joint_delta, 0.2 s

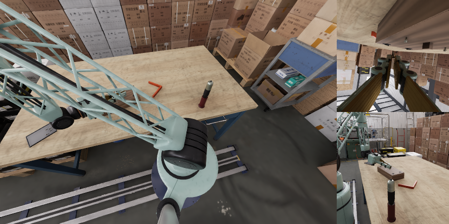R joints -16 50 125 -62 78 -6, 556 -152 112, -19 -95 -25, 98 -19 -2, 6. Torso joints 9. Base. Camera 17 148 668, 29 -49 -82, -86 -51 0

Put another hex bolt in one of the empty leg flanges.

R500559549452552638499 B500500500
